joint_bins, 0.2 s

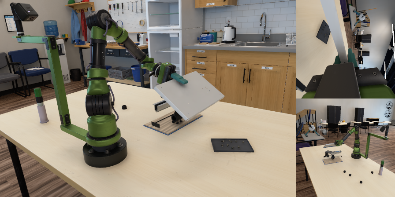R joints -43 18 -39 122 -88 90 14, 318 -159 995, -8 -94 -33, 0 -33 94, 18. Camera -481 -666 1258, 71 63 -32, 65 -76 -6

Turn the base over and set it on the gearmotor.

117 164 134 109 127 153 130 3
